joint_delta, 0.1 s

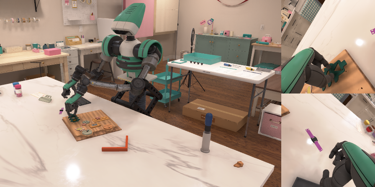R joints 21 25 -23 118 5 -93 42, 493 -188 59, -3 0 -100, 97 -25 -3, 20, tips 17 22 107, 17 71 108, 7 44 75, -10 40 66, -21 39 60. L joints 56 16 -51 78 20 -70 25, 635 62 52, 6 17 -98, -96 29 -1, 4, tips 15 -34 124, 16 -60 125, 7 -45 63, -10 -43 56, -22 -41 51. Torso joints 230. Base. Camera 1408 1346 713, -70 -63 -34, -68 74 2

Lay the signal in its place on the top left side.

R500500500500500500500501t499500500i500501500m500500499r500500500l500500500 L500500500500500500500496t501490497i501512496m500500500r500501501l500500500 B500500500
